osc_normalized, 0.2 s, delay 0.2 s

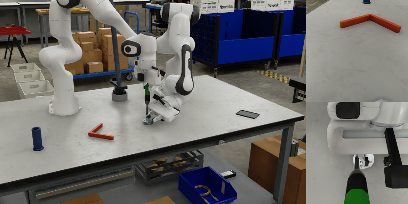R 403 2 193, 0 0 -100, 99 13 0, 27. L 449 7 39, 12 -92 -38, -99 -14 2, 40. Camera 1992 -767 749, -84 42 -34, 45 89 1

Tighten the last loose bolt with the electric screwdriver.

[0.000, 0.000, 0.000, 0.000, 0.000, 0.000, 0.99, 0.000, 0.000, 0.000, 0.000, 0.000, 0.000, 0.01]
